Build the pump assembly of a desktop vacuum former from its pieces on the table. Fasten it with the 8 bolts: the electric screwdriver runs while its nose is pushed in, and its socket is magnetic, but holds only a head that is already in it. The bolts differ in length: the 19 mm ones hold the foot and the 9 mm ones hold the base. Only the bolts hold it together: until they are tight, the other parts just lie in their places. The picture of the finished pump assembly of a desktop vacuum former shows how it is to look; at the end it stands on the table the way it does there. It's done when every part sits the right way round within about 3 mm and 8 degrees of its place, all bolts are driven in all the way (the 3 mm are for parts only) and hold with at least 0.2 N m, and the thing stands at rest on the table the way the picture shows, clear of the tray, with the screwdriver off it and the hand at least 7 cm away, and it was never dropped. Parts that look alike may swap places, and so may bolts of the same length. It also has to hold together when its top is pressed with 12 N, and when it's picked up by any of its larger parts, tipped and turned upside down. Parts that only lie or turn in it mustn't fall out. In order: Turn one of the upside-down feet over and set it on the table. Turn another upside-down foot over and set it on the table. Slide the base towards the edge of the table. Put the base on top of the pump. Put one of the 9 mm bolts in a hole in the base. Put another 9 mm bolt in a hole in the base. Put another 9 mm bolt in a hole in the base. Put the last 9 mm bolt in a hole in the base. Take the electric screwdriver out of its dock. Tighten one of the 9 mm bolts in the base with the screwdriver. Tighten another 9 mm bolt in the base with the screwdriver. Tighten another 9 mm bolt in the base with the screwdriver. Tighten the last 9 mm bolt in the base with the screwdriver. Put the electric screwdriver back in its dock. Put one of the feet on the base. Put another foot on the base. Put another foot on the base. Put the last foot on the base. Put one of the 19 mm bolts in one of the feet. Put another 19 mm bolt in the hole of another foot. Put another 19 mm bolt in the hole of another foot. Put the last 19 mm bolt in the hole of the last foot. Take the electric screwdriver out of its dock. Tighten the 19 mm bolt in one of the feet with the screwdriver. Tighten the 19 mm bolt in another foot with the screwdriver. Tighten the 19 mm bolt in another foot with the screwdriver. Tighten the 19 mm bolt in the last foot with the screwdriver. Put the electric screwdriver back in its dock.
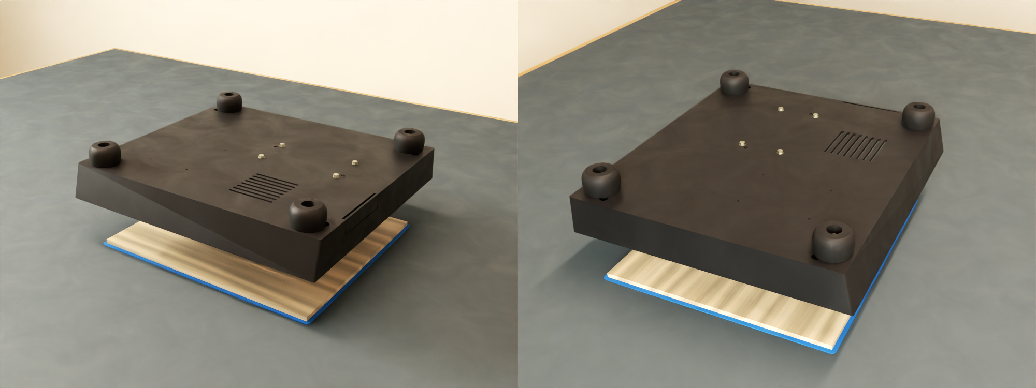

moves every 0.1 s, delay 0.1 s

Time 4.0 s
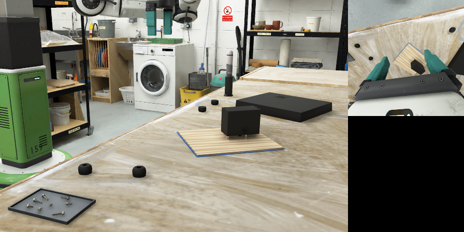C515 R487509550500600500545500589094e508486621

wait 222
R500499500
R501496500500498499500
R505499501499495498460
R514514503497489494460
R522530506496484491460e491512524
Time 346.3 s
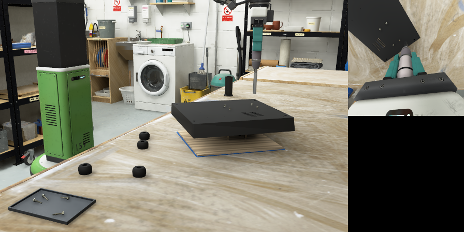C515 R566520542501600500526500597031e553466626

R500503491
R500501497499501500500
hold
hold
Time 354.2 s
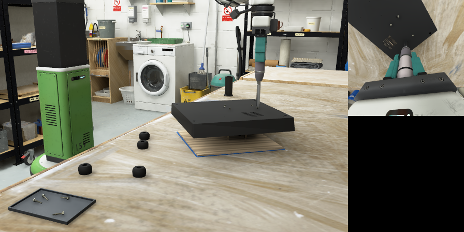C515 R565528529502600499530500595031e553471615

R499504500
R500504500
hold
R500503500
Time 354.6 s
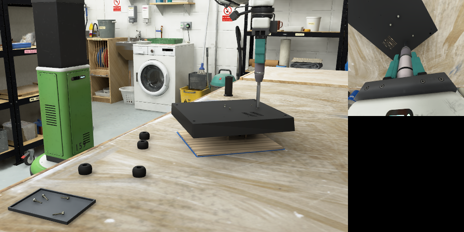C515 R565529529502600500530500595031e553471615

hold
R500503500
hold
R500503500
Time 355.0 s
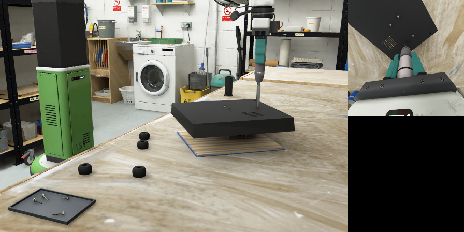C515 R565529529501600500530500595031e553471615

hold
hold
R500503500
hold
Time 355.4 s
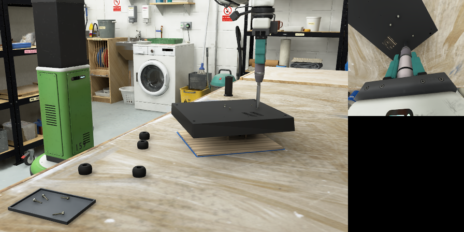C515 R565529529501600500530500595031e553471615

hold
R500503500
hold
hold
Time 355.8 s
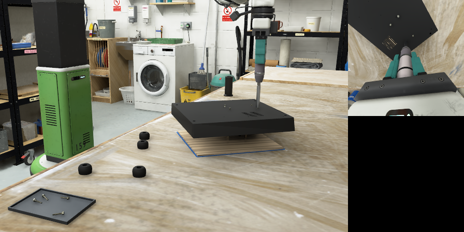C515 R565529529501600500530500595031e553471615

R499503500
hold
R499504500
hold
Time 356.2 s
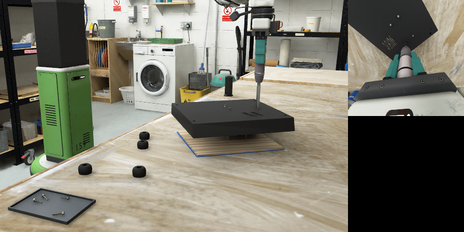C515 R565529529502600500530500595031e553471615

hold
hold
hold
hold
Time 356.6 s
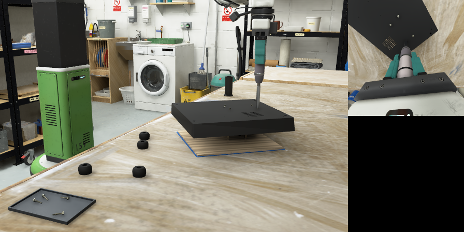C515 R565529529502600500530500595031e553471615

hold
R500503500
R500504500
hold
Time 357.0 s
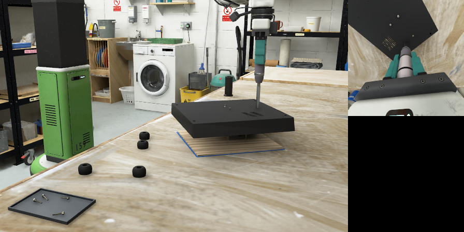C515 R565529529502600500530500595031e553471615

hold
R500503500
hold
hold
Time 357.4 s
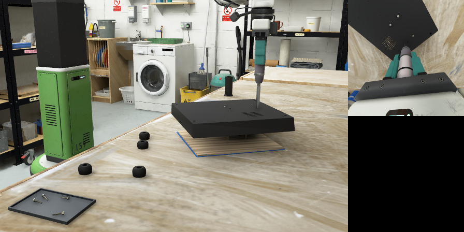C515 R565530529502600500530500595031e553471615

hold
R499503500
hold
hold
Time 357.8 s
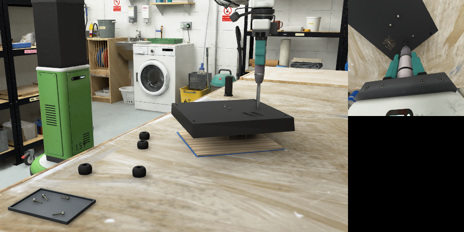C515 R565530529502600500530500596031e553471615

hold
hold
hold
hold
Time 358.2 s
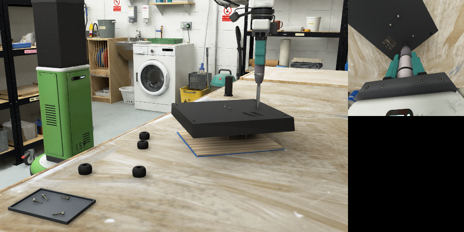C515 R565530529502600500530500596031e553471615

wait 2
R500502500
R499496500
R498489500
R489485498
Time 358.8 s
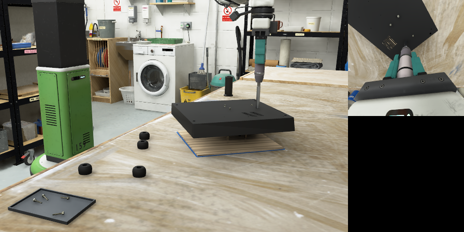C515 R565528529502600499530500595031e553470615

R478482495
R468488493
R463494492
R462497491e498508488
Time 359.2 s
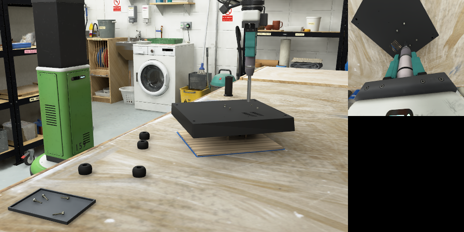C515 R555523527502600499530500596031e554469614

R464498491
R475503493
R486509497
R495509499
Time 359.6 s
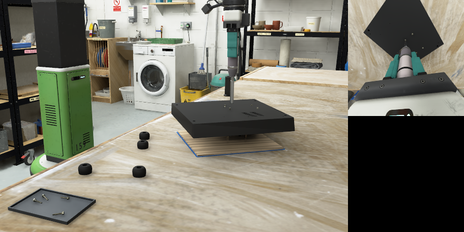C515 R543524524502600499530500595031e553472609

R499507500
R501505501
R501505501
R500505500
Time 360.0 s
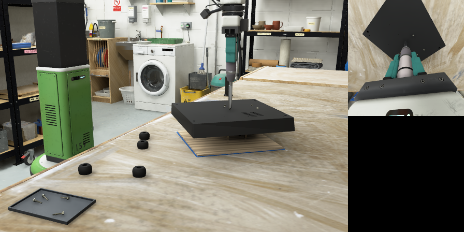C515 R542528524502600499530500595031e552474609

R500506500
hold
hold
R499503500
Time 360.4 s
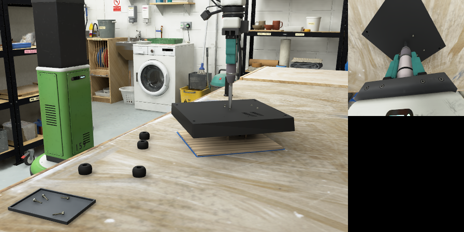C515 R542528524502600500530500595031e552474609

R499504500
hold
hold
hold
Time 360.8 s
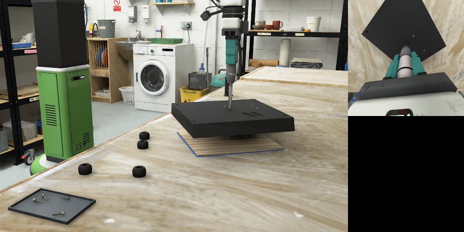C515 R542529524502600499529500596031e552474609

hold
R500503500
hold
R499503500
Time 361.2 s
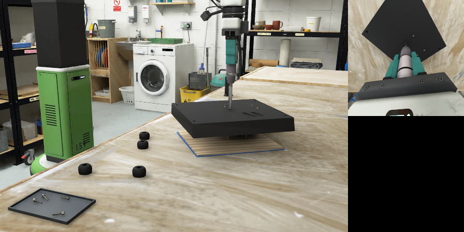C515 R542529524502600499530500595030e552475609

hold
hold
hold
hold
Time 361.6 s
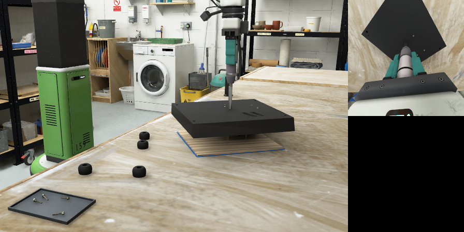C515 R542529524502600499530500596031e552475609

hold
hold
R499503500
hold
